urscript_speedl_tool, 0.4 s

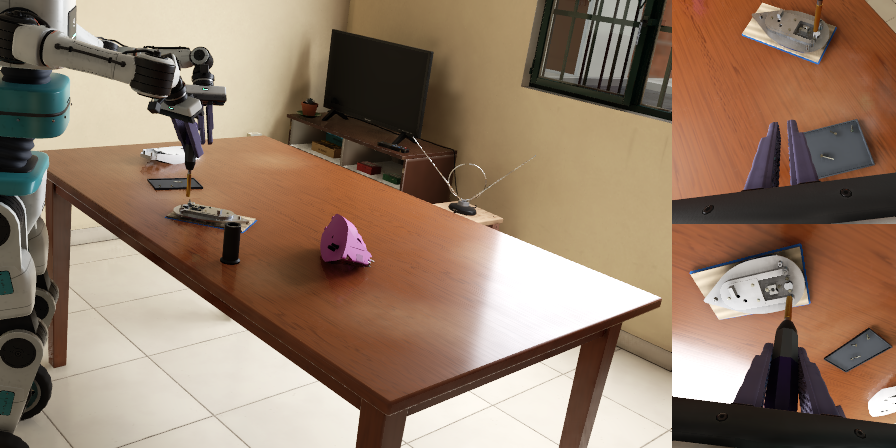R -324 549 2099, 26 89 38, -82 0 57, 29. L -325 576 2345, 18 85 -49, -94 0 -35, 11. Base. Camera 726, 4 32 95, 99 -12 0

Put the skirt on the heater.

speedl(in_tool([0.005, -0.018, -0.020, 0.01, 0.02, 0.07]), a=5) # right
rq_move(217) # right
speedl(in_tool([-0.019, 0.006, -0.011, -0.02, -0.04, 0.06]), a=5) # left
rq_move(200) # left
set_base([0.000, 0.000, 0.000])
